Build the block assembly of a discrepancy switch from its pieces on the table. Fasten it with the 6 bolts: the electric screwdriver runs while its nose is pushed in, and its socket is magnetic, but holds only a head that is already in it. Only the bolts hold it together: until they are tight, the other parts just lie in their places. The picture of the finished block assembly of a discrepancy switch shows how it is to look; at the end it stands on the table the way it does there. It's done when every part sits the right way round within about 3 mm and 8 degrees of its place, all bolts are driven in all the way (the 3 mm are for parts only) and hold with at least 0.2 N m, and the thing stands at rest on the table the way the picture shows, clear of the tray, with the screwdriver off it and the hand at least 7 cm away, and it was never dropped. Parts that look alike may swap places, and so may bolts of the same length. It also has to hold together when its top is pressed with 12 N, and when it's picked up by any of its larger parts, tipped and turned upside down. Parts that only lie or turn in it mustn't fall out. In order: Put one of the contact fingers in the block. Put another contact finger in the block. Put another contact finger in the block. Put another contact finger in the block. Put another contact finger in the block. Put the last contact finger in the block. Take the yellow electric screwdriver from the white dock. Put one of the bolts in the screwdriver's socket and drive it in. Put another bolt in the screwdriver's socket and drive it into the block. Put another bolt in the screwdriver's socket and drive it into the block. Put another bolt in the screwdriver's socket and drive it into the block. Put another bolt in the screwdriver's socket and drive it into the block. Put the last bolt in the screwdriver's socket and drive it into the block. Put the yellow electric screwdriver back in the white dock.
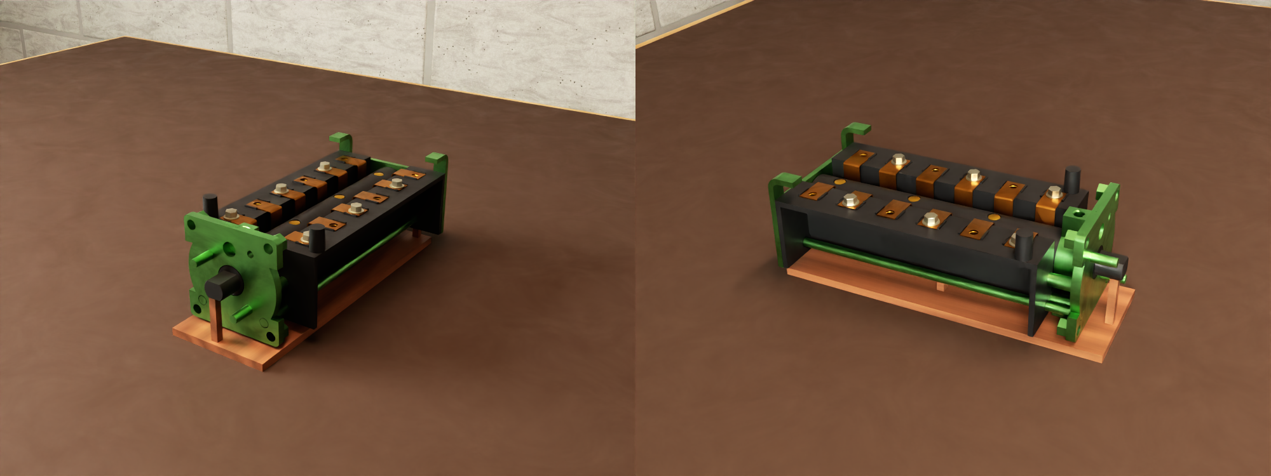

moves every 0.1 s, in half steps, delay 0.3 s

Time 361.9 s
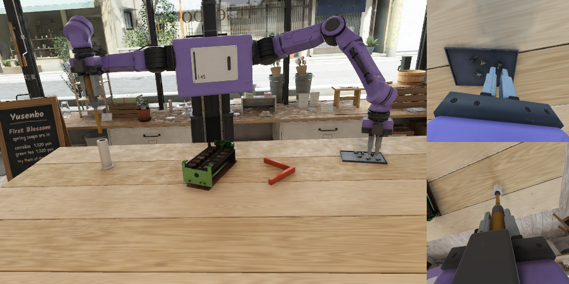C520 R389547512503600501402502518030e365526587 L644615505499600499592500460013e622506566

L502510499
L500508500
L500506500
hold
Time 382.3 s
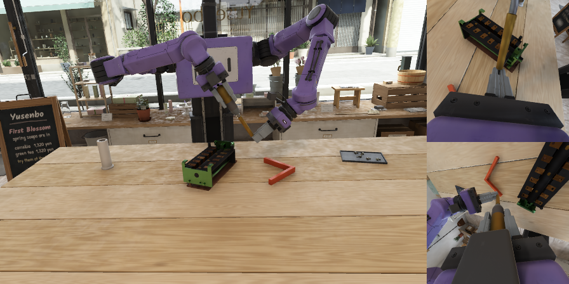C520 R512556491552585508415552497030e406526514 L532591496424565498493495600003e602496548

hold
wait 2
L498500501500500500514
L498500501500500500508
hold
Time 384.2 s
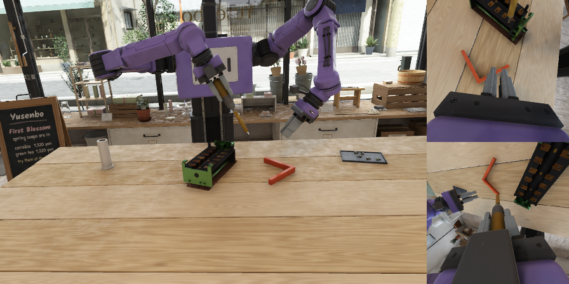C520 R509551491546589507411546497030e407520514 L561588496441581500491494599012e602486555

R499502513496500525500 L642524502505498455500
R500504510496500522500 L639526501503498456500
R500504510497500520500 L639528501503498456500
R500506510498500518500e531484495 L639530501502498454500e485518472
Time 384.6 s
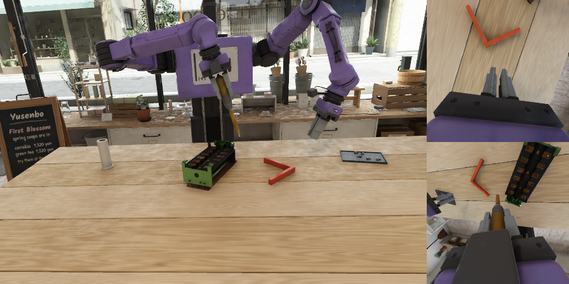C520 R508551494527596505404527496030e414513512 L586592497463593501488494599012e597482555

R501506509499500516500 L640532503502498454500
R501506509499500513500 L640536503500498456500
R502506506498500511500 L636538504501498457500
R501506504498500511500 L623540503500498463500
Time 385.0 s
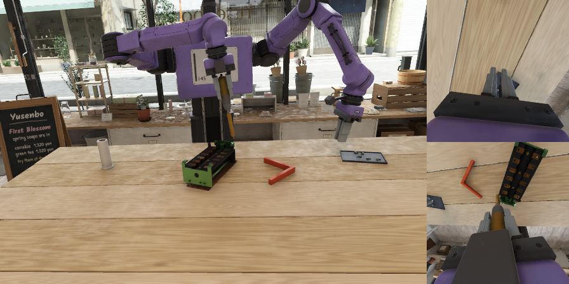C520 R508552496514599503401515496030e420508512 L610597497488599503486496599012e594484550

R501506504500500510500 L603540502499500468500
R501508504500500507500 L576538502500500476500
R501508504499500506500 L553534501500500483500
R500508503 L533528501
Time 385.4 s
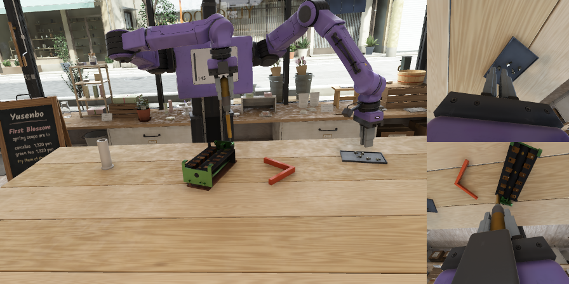C520 R509553497507600503400507495030e424506511 L634604498513599504483498599012e593491545

R498506504 L517522500498500494500
L507514500
hold
hold
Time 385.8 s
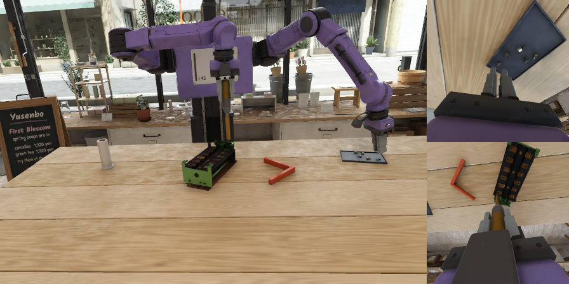C520 R509555497502600502400502496030e426505511 L645610498524597504483500599012e593498541

hold
R500498500
hold
hold
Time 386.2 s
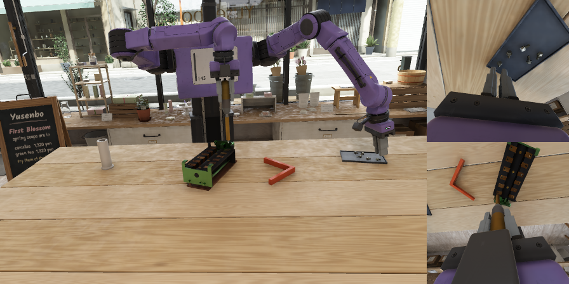C520 R509555498502600502400502496030e426505511 L646612498525597504483501599012e594499540

hold
hold
hold
hold
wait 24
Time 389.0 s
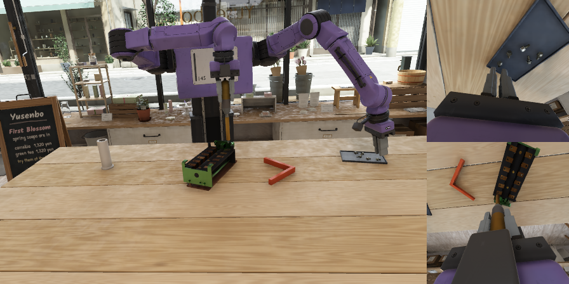C520 R509555498502600502400502496030e426505511 L646612498525597503483501599012e593499540

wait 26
R500500500
R499508498
R498516497
R498522497
R498520497e496518495
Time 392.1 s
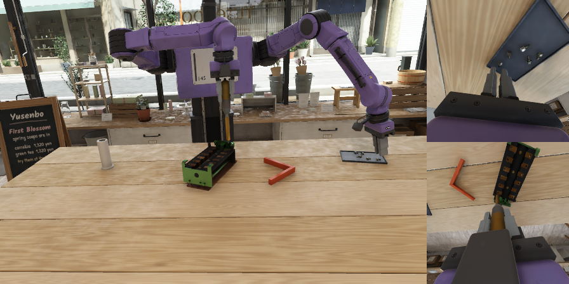C520 R509555498502600502400503496030e426505511 L646612498525597503483501599012e593499540

R499516498
R499512498
R500510500
R500506500
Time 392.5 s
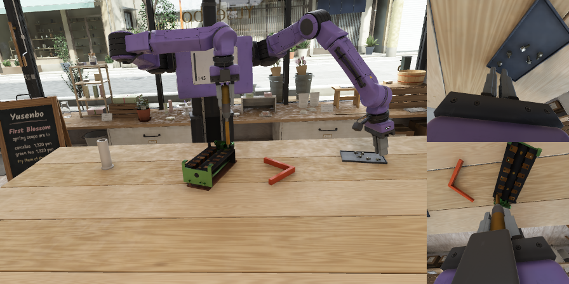C520 R509559497502600502400502495030e426507510 L646612498525597503483501599012e593499540

R498504501
R498502501
R498502501
R500502500
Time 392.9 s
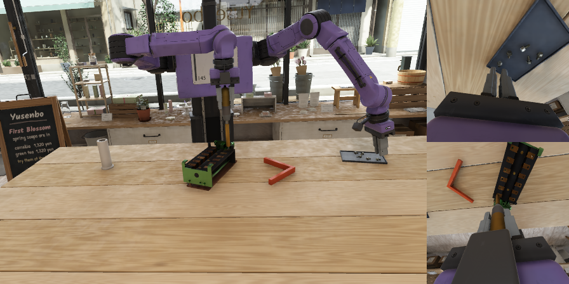C520 R509561497502600502400502496030e425509510 L646612498525597503483501599012e594499540

hold
hold
R501500502
hold
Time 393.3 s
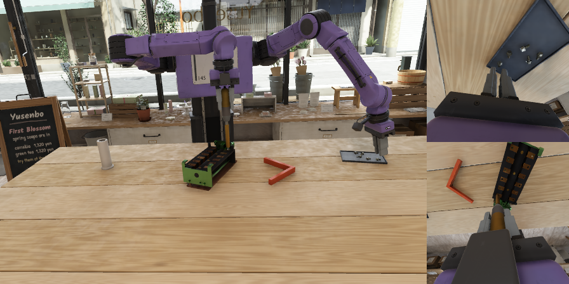C520 R508562497502600502400502496030e425509510 L646612498525597503483501599012e594499540

R498500501
R497500500
R500500500
hold
hold
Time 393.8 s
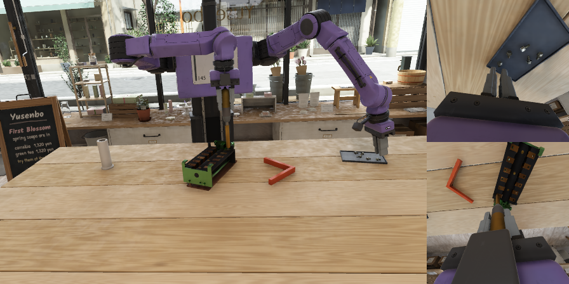C520 R509562497502600502400502496030e425510510 L646612498525597503483501599012e594499540

hold
R500500503
hold
hold
R500498500
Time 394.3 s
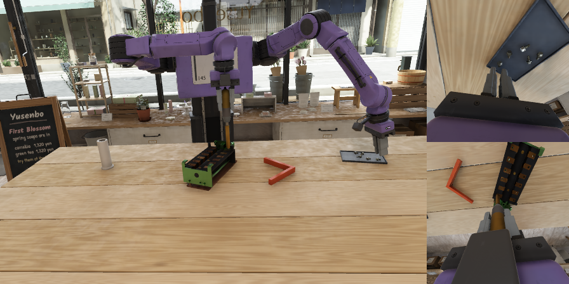C520 R509563497502600502400502496030e425510510 L646612498525597503483501599012e594499540

hold
hold
hold
hold
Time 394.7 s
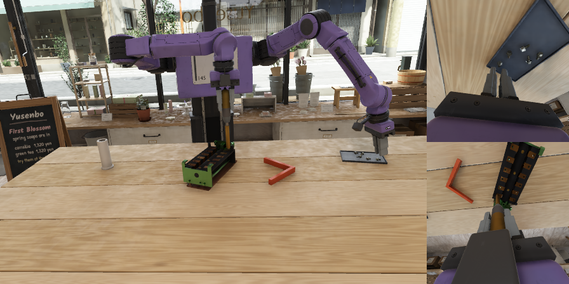C520 R509563497502600502400502496030e425510510 L646612498525597503483501599012e594499540

hold
R500502500
R500504500
R500506500
R498506501
R500506503
R498506501
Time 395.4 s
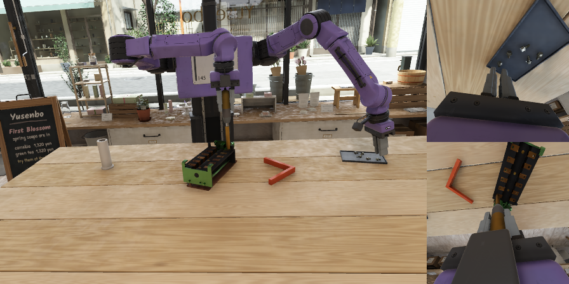C520 R509563497502600502400502496030e425510510 L646612498525597503483501599012e594499540

R500508500
hold
hold
R500508500
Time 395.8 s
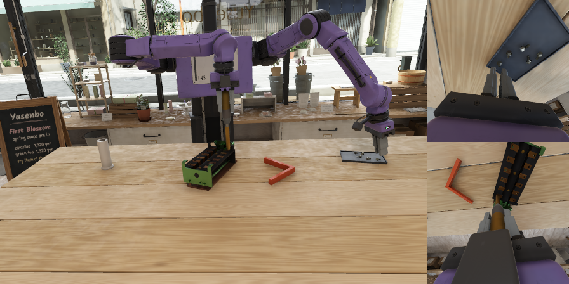C520 R509564497502600502400502496030e425510510 L646612498525597503483501599012e594499540

hold
hold
R500508500
hold
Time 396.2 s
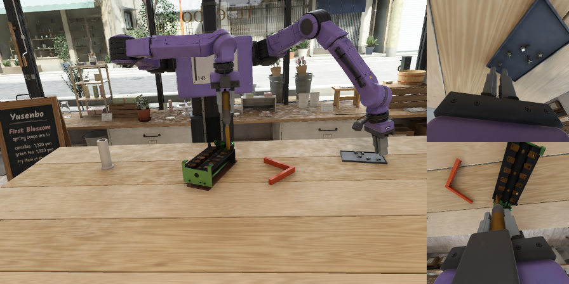C520 R509564497502600502400502496030e425510510 L646612498525597503483501599012e594499540

hold
R500508500
hold
hold
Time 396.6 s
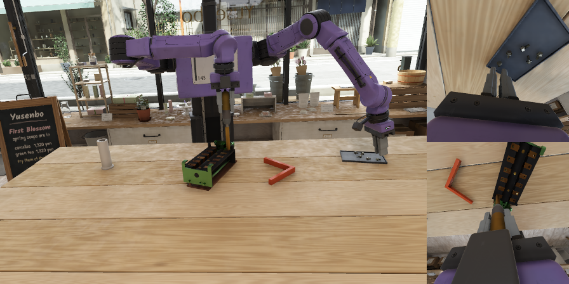C520 R509564497502600502400502496030e426510510 L646612498525597503483501599012e594499540

R500508500
hold
R500510500
hold
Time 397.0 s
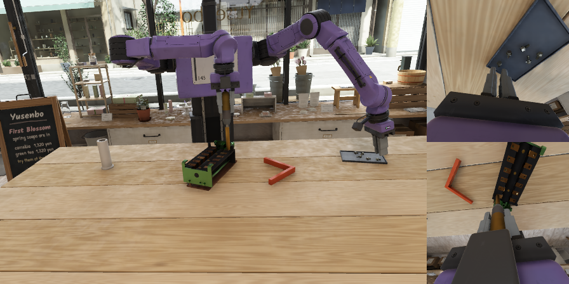C520 R509565497502600502400502496030e426510510 L646612498525597503483501599012e594499540

hold
R499508498
R499510498
hold
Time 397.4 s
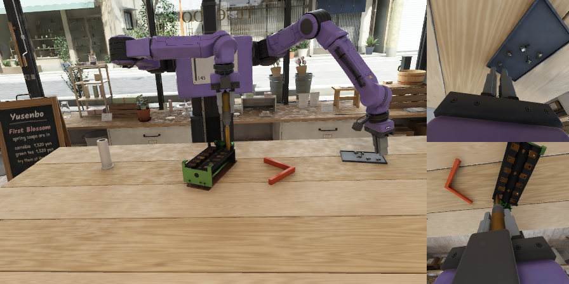C520 R509565497502600502400502496030e426511510 L646612498525597503483501599012e594499540

Re499514498 L500500500
hold
R500510500
hold
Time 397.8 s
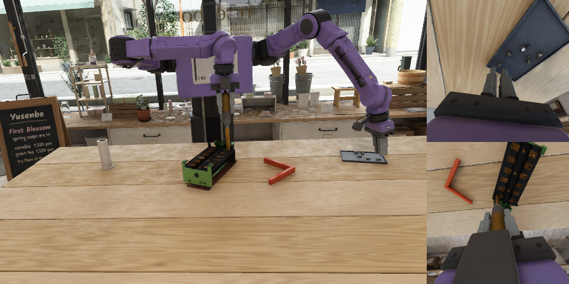C520 R509565497502600502400502496030e425511510 L646612498525597503483501599012e594499540

hold
hold
hold
hold
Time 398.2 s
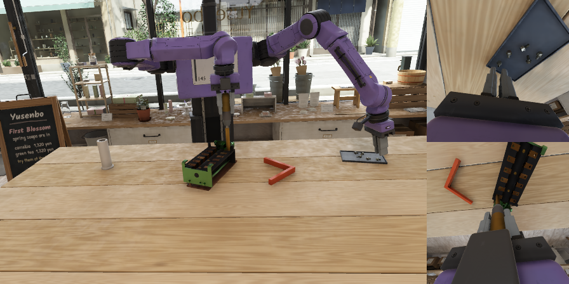C520 R509566497502600502400502496030e425512509 L646612498525597503483501599012e593499540

hold
hold
hold
hold
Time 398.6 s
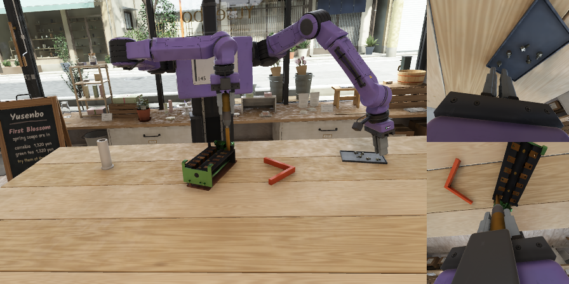C520 R509566497502600502400502495030e426512509 L646612498525597503483501599012e593499540

hold
hold
R499504498
R499500498
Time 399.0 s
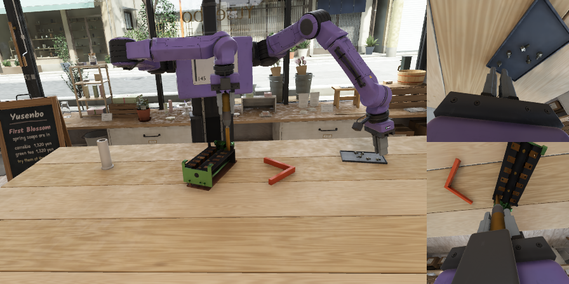C520 R509566497502600502400502495030e425512509 L646612498525597503483501599012e593499540

R499494498
R498492501
R498492501
R498490501
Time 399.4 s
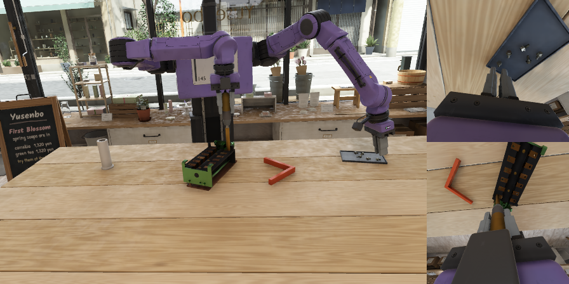C520 R509565497502600502400502495030e425512509 L646612498525597503483501599012e593499540

R498486501
R498486501
R498484501
R500476500
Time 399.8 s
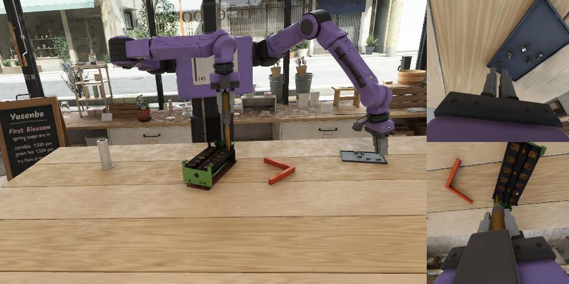C520 R509564497503600502400503496030e425511510 L646612498525597504483501599012e593499540

R500464500
R501454502e504480505
R501450502
R501452502
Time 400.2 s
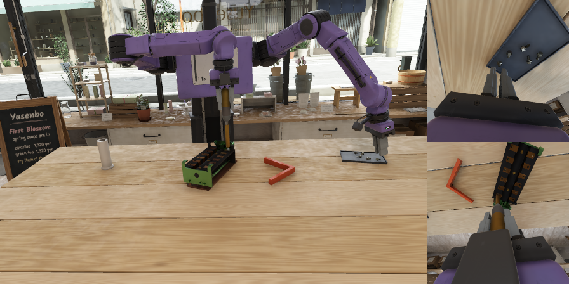C520 R508561497502600502400503496030e425509510 L646612498525597503483501599012e593499540

R500460500
R500470500
R500480500
R500488500
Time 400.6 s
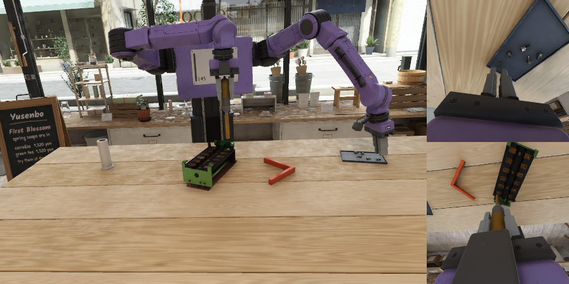C520 R509553497502600502400503496030e426505511 L646612498525597503483501599012e593499540

hold
hold
hold
hold
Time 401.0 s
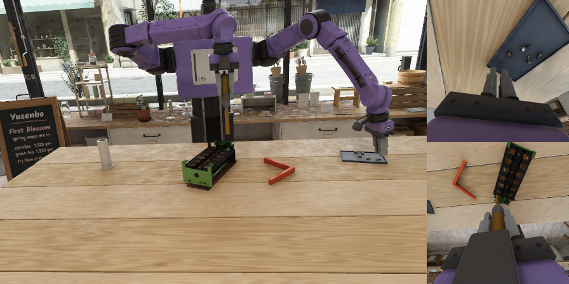C520 R509549497502600502400503496030e426502512 L646612498525597503483501599012e593499540

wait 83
L501502502
L503506500500498500500
L504510502500496500500
L504512502
L504512502500496500500
L503512500
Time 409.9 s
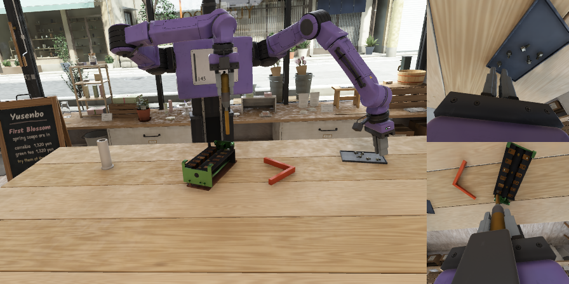C520 R509549497502600502400503496030e426502512 L646612498525597504483501599012e594500540

L503512500
L504514502500498500500
L504512502
L503512500
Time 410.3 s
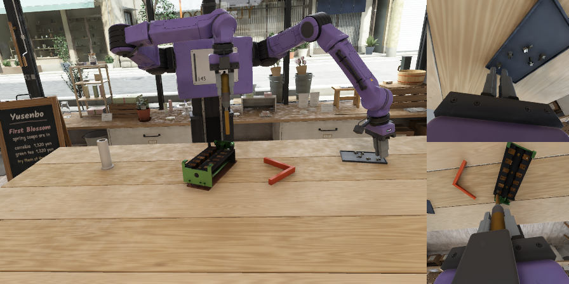C520 R509549497502600502400503496030e426502512 L647614498525597504481501598012e594502540

L503508500
L501508502
L501504502
hold
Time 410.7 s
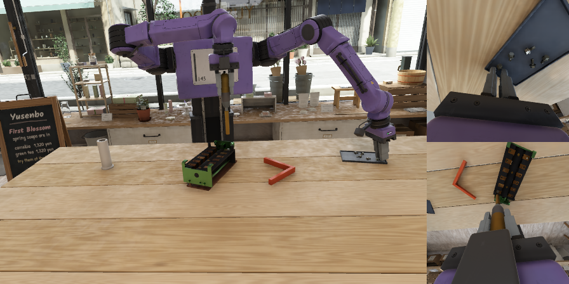C520 R509549497502600502400503496030e426502512 L648617499525597505480501598012e595504539

hold
L500500500500500500497
hold
hold
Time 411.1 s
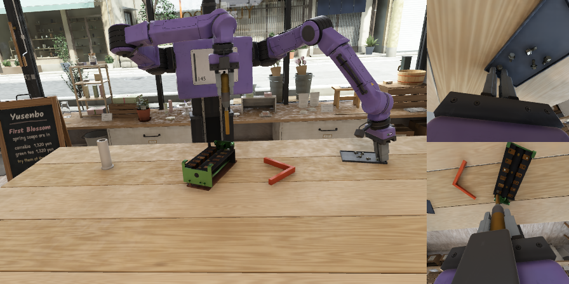C520 R509549497502600502400503496030e426502512 L648618499525597504480501598012e595505539

L501500502500500500497
hold
hold
hold
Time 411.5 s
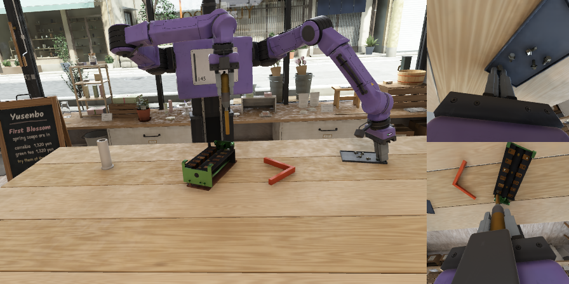C520 R509549497502600502400503496030e426502512 L648618498525597504480501598004e595504539

hold
L500500500500500500506
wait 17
R500496500 L498492501500500500490
R502488499 L496474501
R504480499502504496500 L481454501501498504500
R512474496506510491500 L449440505501496514500
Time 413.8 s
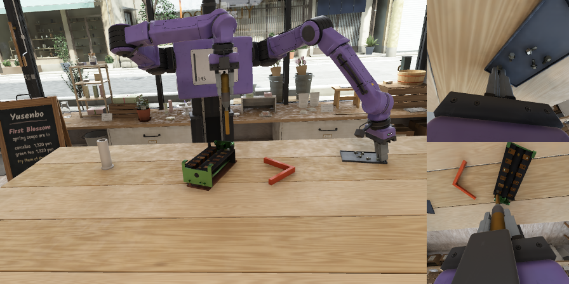C520 R509549497502600502400503496030e426502512 L648618499525597505480501598004e595505539

R520478493512516486500e502508496 L414442510499494523500
R529488486516520484500 L388452512498494531500
R536502484519524482500 L373466512500494534500
R542512482521526478500 L368478511500492537500e507456534
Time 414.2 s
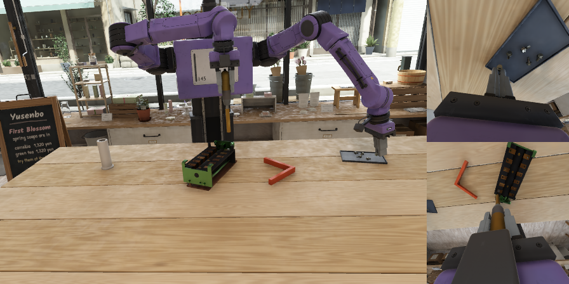C520 R510547497504600504400504498030e426501512 L645611499522597505479500598004e594499541

R543518484522528479500 L363486512501492539500
R543524484524528478500 L363490512501492539500
R543528484523526481500e511544487 L363492515501492539500
R543530484523526481500 L364494514500492537500
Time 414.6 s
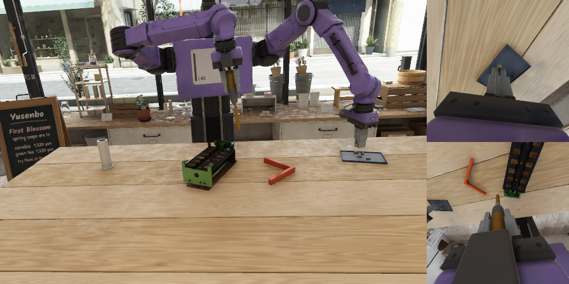C520 R515547494516598513402514513030e428504511 L624604501504600504475497597004e592488546

R539530486523524484500 L364496514501492539500
R537528490521520485500 L366498512501494539500
R531526492519516489500 L364498514501494539500
R528524495516514491500 L364498514501492539500
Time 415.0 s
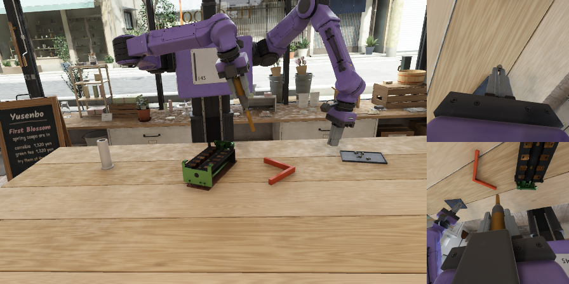C520 R523552491530592523408522531030e430512509 L600602503481598503472491596004e594483550

R522522496513512493500 L372498513501492536500
R518518497510508493500 L388498512502494533500
R514516499508506494500 L405498509500496527500
R511514502 L429500507501496522500
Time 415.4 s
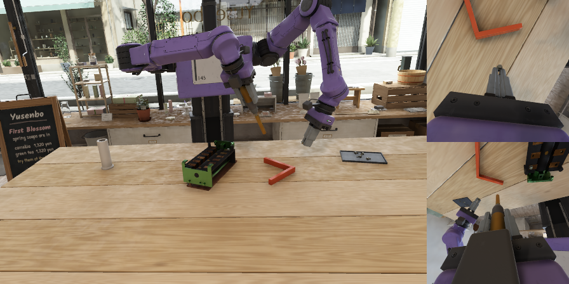C520 R529557489540587531413524544030e432517508 L576602505460591502471485594004e597484552

R510510503503502498500 L446500507502496516500e518522502
R507508503502502499500 L462502505501498512500
R504506502 L474502504500498507500
L486500501
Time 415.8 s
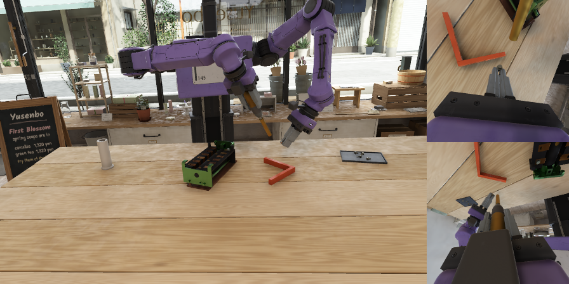C520 R531561489544583533416525549030e433520507 L559602506445583502471479593004e600487552

hold
hold
hold
hold
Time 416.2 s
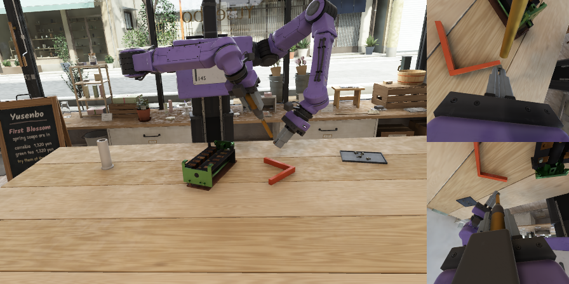C520 R532562489545583533417525550030e434521507 L553602507440580501471477593004e602490552

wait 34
R501500502
R504506502
R507516503503498500500e509516499
R508520501
R508520504
R508516504
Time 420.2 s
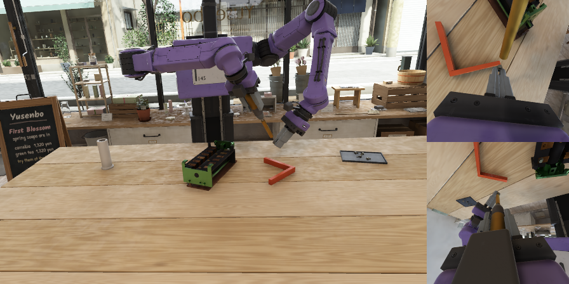C520 R532562490545583533417525550030e434521507 L553602507440580501471477593004e602490552

R506510505
R504506505
R502504503
hold
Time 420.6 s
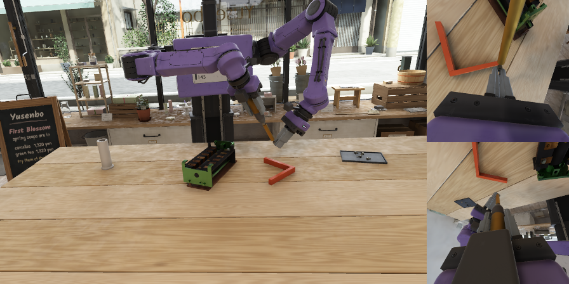C520 R534566490544583535416524550030e436523507 L553602507440580501471477593004e602489552

hold
hold
hold
hold
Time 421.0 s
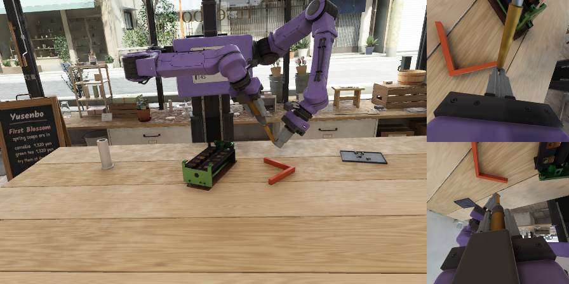C520 R535567491544583535416524550030e436524507 L553602507440580501471477593004e602489552

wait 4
R501500502
R501502502
R502504503
R502504503
R502506503
R502506503
R502506503
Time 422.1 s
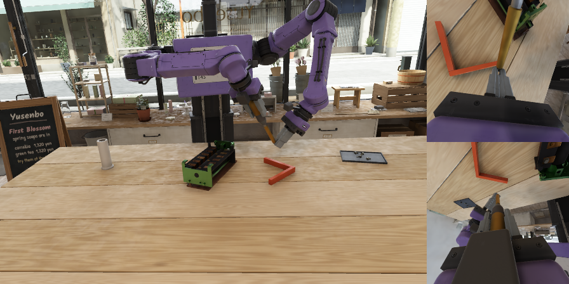C520 R535568491544583535416524550030e436524507 L553602507440580501471477593004e602489552

hold
R502506503
hold
R502506503
